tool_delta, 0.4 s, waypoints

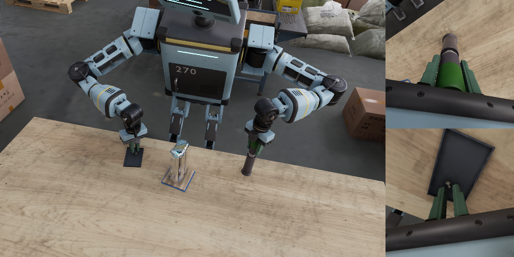R -189 981 914, 0 100 0, -84 0 -55, 13. L 323 856 833, 0 100 0, 61 0 -79, 36. Base. Camera 1007, 5 67 74, 100 -8 0

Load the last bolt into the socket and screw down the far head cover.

R500500511500500500500 L500500500500500500491 B500500500
